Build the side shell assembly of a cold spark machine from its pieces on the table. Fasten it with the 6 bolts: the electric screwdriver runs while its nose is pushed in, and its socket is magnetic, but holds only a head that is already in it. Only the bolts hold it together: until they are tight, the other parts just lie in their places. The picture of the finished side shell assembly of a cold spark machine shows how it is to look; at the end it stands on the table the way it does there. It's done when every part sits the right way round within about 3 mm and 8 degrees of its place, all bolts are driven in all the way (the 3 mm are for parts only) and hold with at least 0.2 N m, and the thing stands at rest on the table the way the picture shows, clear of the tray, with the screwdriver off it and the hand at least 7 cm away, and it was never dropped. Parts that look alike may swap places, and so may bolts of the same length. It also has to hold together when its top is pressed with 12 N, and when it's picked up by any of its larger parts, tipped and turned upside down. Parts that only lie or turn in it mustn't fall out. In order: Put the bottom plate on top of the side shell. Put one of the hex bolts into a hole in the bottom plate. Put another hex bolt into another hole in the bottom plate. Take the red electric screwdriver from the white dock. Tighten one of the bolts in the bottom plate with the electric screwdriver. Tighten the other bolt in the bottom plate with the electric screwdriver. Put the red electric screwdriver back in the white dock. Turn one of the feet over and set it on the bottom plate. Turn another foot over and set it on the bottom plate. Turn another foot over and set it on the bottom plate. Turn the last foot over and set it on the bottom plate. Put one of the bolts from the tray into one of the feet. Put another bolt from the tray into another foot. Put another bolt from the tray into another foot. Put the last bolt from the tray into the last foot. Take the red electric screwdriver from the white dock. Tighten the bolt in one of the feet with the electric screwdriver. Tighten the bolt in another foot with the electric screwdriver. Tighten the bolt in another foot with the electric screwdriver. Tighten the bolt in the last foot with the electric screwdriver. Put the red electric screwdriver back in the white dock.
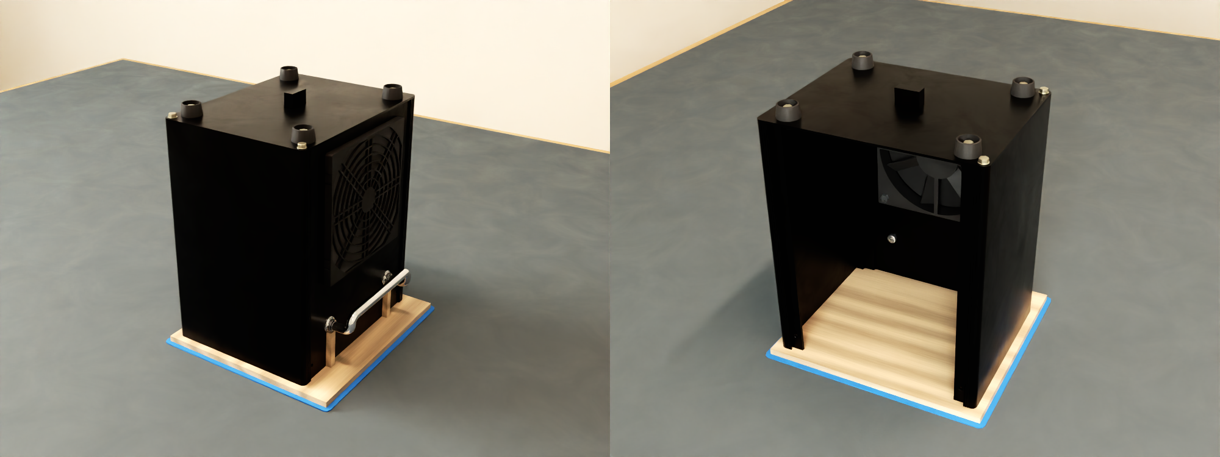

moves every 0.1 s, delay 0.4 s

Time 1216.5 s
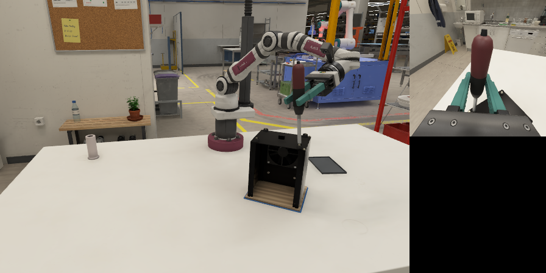C520 R556540430421537451450510586031

hold
R500502500
hold
hold
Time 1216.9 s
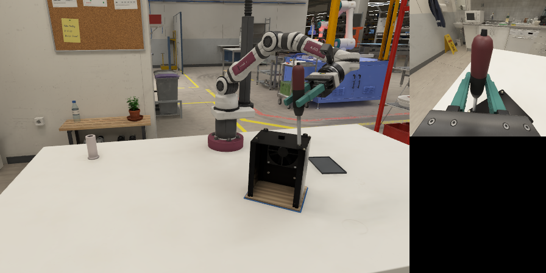C520 R556541430421537450450510586031

hold
hold
hold
hold
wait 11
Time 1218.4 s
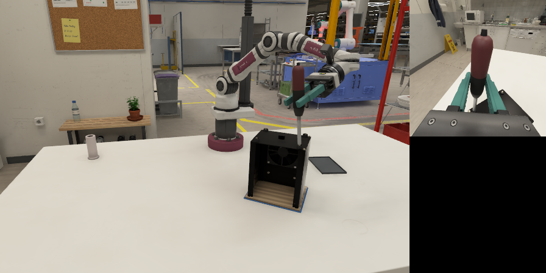C520 R556541430421537450450510586031

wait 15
R500500500
R500498499
R499497499
R499496500
R500497500
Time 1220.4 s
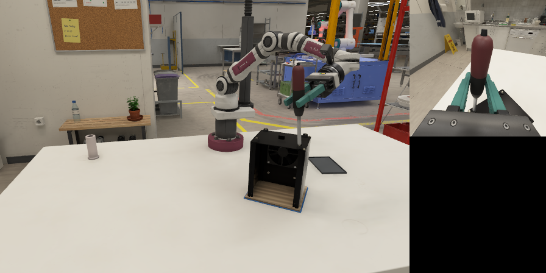C520 R556541430421537450450510586031

hold
hold
hold
hold
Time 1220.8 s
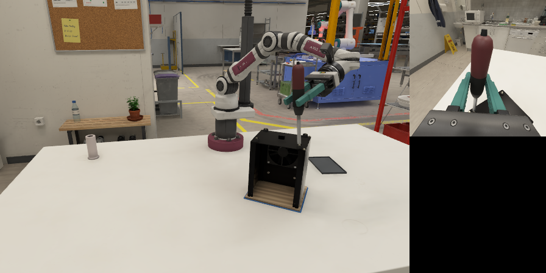C520 R556540430421537450450510586031

hold
hold
hold
hold
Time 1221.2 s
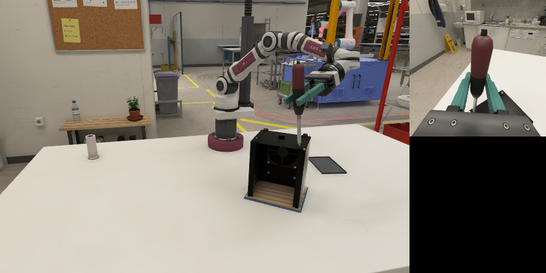C520 R556540430421537451450510586031

hold
hold
hold
hold
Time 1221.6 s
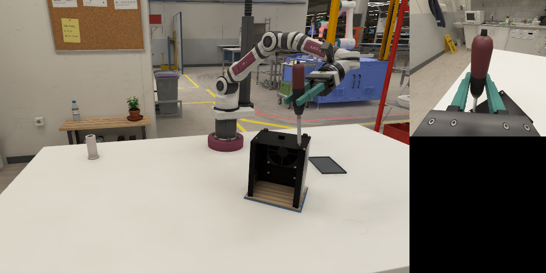C520 R556540430421537451450510586031

hold
hold
hold
hold
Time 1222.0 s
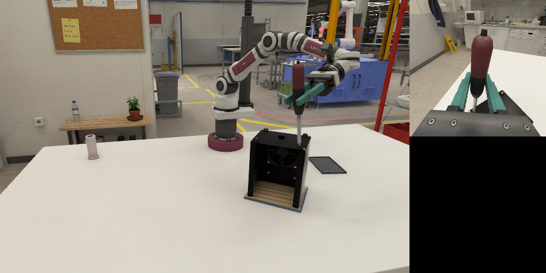C520 R556540430421537451450510586031

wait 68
R499500499501500499500
R498500498502499498500
R497500497503499497500
R497500498502500497500
hold
hold
hold
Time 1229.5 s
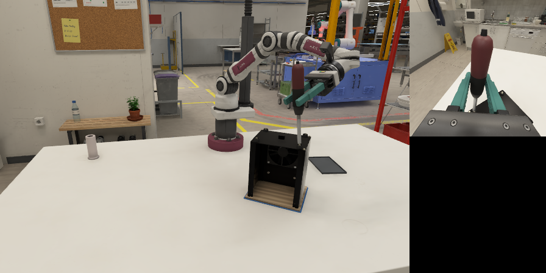C520 R555540429422539451450509586031

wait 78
R500501500
R500503501
R501503501
R501502500
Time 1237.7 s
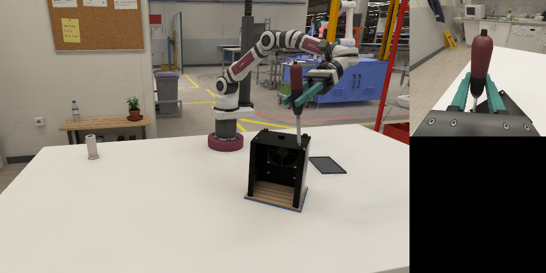C520 R555540429423541451450509586031

R500502500
R500502500
R500502500
hold
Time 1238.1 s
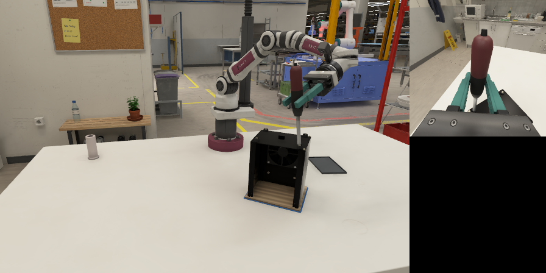C520 R555542429423541451450509586031

hold
hold
hold
hold
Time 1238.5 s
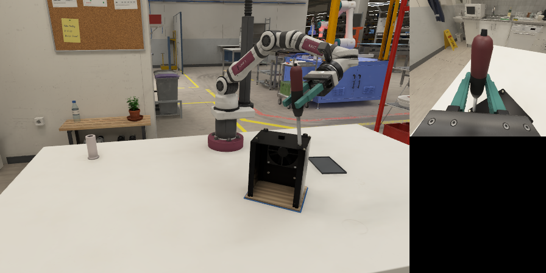C520 R555542429423542451450509586031

hold
hold
hold
hold
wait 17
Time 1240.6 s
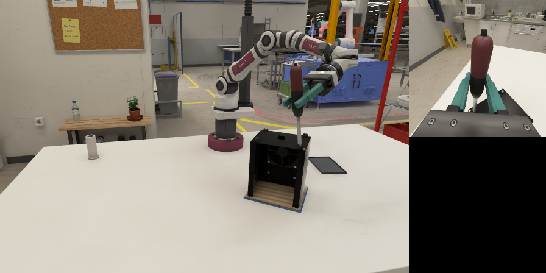C520 R555542429423542451450509586031

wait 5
R499500500
R499498500
R499497500
R500496500
hold
hold
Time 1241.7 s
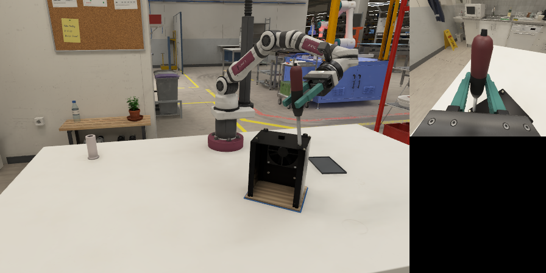C520 R555542429423542451450509586031

R500499500
hold
hold
hold
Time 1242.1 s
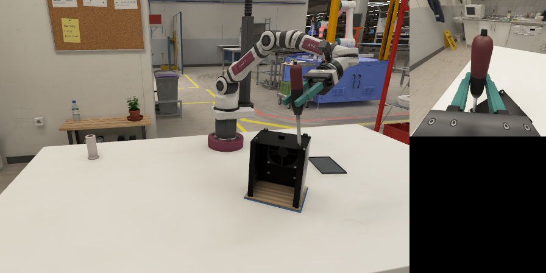C520 R555541429423541451450509586031

hold
hold
hold
hold
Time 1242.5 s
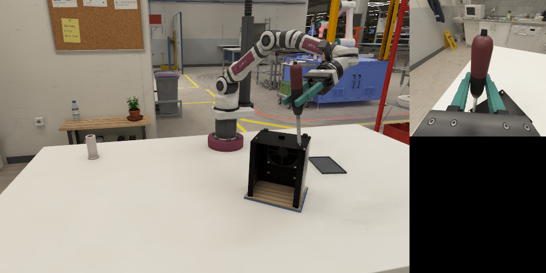C520 R555541429423541451450509586031

hold
hold
hold
hold
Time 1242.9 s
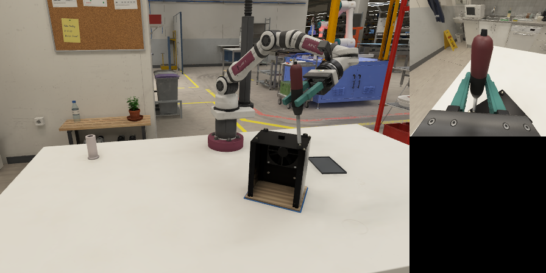C520 R555541429423541451450509586031

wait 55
R502499499501500502500
R504498499501500503500
R506498498501500505500
R507497497502500507500
R507498498502500506500
R506499498501499505500
R504499499
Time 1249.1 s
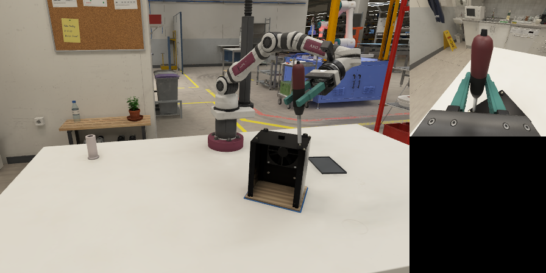C520 R556540428421538452450506586031

R502499500500500501500
hold
hold
hold
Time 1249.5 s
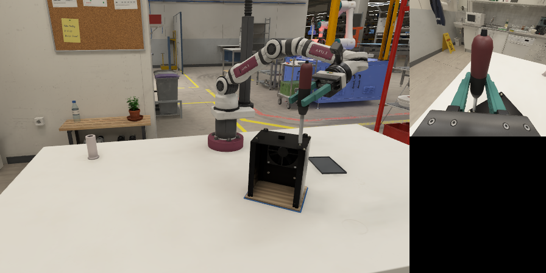C520 R559540428419534452449500586031

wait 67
R500500500
R500502499
R500503499
R500503500
hold
R500502501
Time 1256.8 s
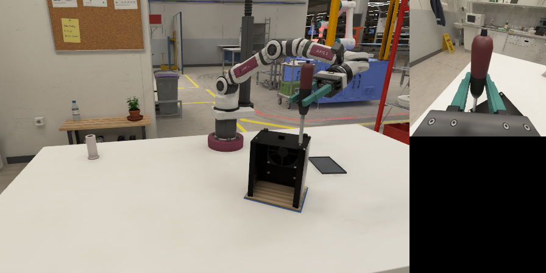C520 R559540427419534453450500586031

R500503500
hold
hold
hold
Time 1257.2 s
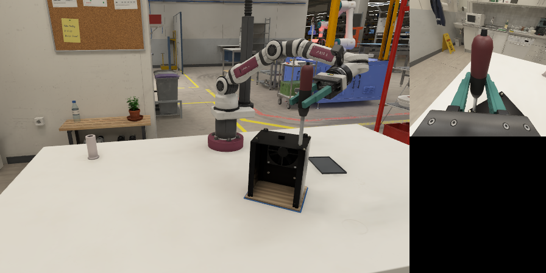C520 R559541428419534453450500586031

hold
hold
hold
hold
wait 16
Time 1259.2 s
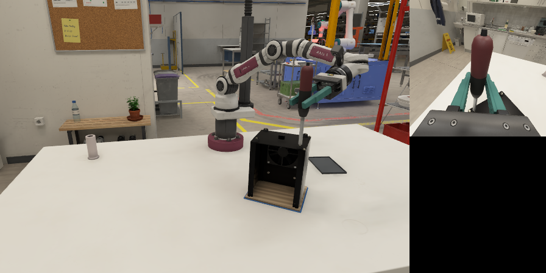C520 R559541427419534453450500586031

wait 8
R500500500
R500499500
R500498500
R499496500
hold
R500498500
hold
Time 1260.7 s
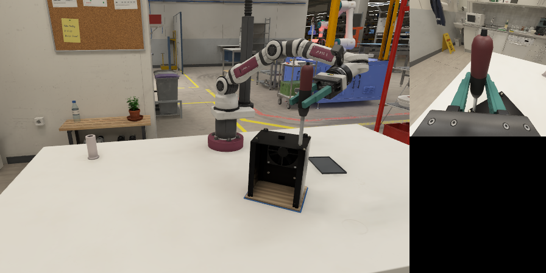C520 R559541428419534453450500586031

hold
hold
hold
hold
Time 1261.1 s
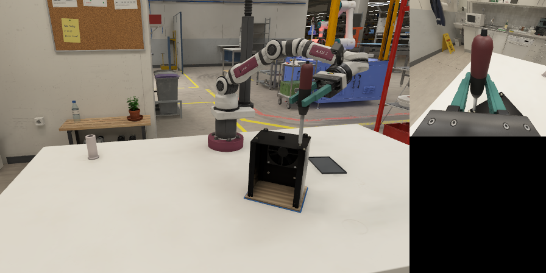C520 R559540427419534453450500586031

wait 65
R500499501499500500500
R501499504497500501500
R502498506496500501500
R502498507495500501500
R502499506495500501500
R501499503
R500499501
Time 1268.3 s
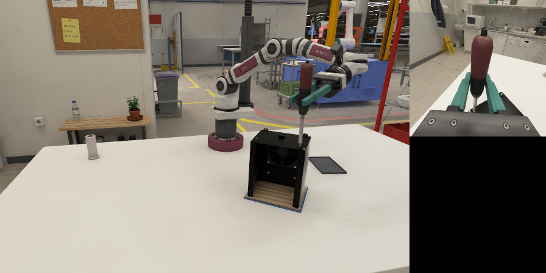C520 R559539429418531451449503586031

hold
hold
hold
hold
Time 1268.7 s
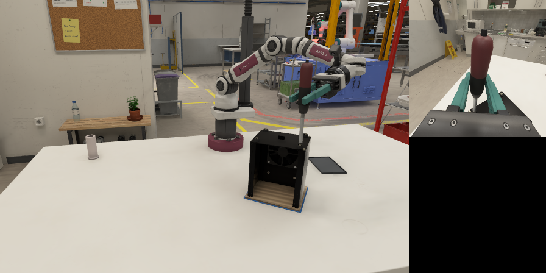C520 R560539431418528450449507586031

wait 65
R500501500
R500502499
R500503499
R500502500
R500502501
hold
R500502500
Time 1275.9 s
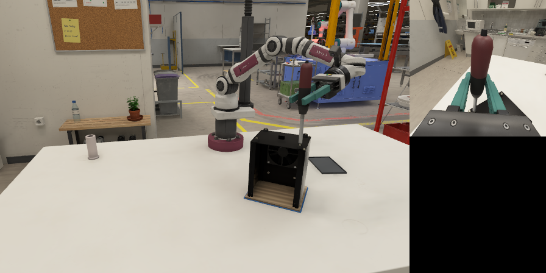C520 R560540430418528450449506586031

hold
hold
hold
hold
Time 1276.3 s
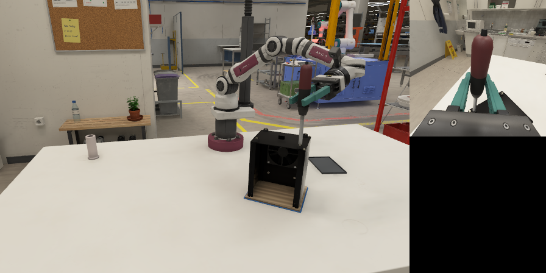C520 R560540430418528450449507586031

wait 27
R500500501
R500498501
R500497500
R500496500
R500498500
hold
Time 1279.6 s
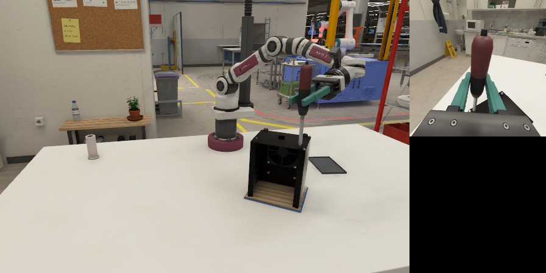C520 R559540431418528450449507586031

hold
hold
hold
hold
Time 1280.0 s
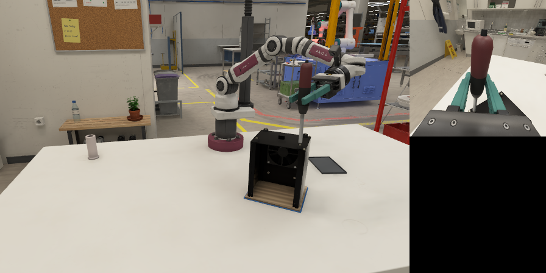C520 R559539430418528450449506586031

hold
hold
hold
hold
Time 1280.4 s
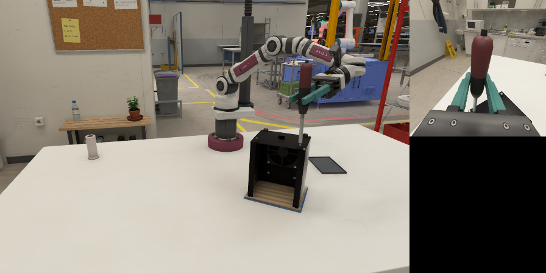C520 R559539430418528450449506586031

hold
hold
hold
hold
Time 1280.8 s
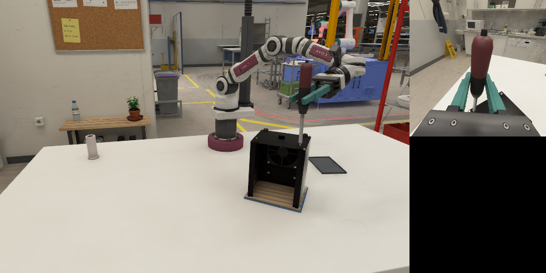C520 R559539430418528450449506586031

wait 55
R501499497502500501500
R501499495503500501500
R501499495503500501500
R501499496503500501500
R500499497502500500500
R500500499
hold
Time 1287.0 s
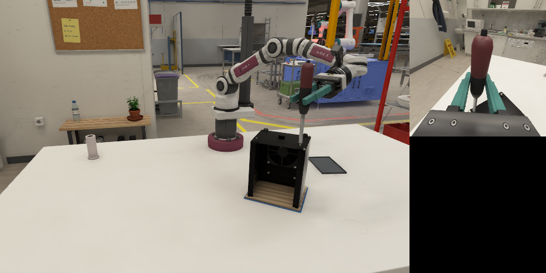C520 R560539429418529451450503586031

hold
hold
hold
hold
